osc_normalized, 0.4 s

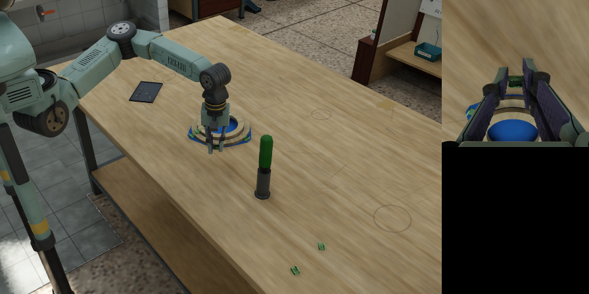R 656 -235 64, 0 0 -100, -75 66 0, 19. Base. Camera -6 -1103 927, 48 62 -62, 79 -62 0

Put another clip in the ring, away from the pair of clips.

[0.469, 0.125, 0.025, 0.001, -0.004, 0.804, 0.80, 0.000, 0.000, 0.000]
